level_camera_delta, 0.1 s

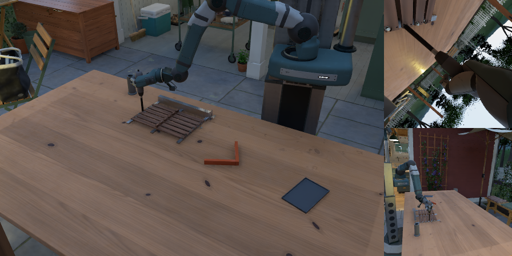R -282 715 1493, -69 11 72, -71 9 -69, 0, tips 35 63 103, 20 37 68, 6 35 70. Base. Camera 880, -1 55 83, 100 1 0

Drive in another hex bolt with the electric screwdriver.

R500503500500500500500t500502499i500509490m501508486 B500500500
